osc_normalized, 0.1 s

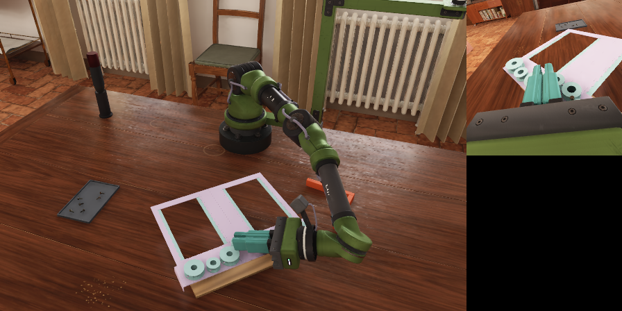R 504 166 863, 11 -97 -21, -99 -12 0, 5. Camera 1028 359 1478, -76 -30 -58, -35 93 -1

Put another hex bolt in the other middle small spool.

[-0.001, -0.007, -0.005, 0.000, 0.000, 0.000, 0.87]
